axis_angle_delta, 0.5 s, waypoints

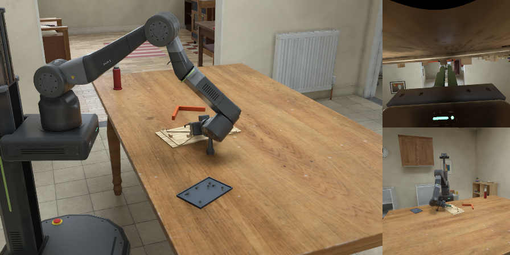R 564 47 800, -28 90 -34, -95 -30 0, 6. Base. Camera 490 -1420 1420, 3 92 -39, 100 -3 0

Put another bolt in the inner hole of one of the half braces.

position: -0.2 0.0 -1.0; rotation: 0.19 -0.66 -0.73 0.1; gripper: 0.0
base: 0.0 0.0 0.0
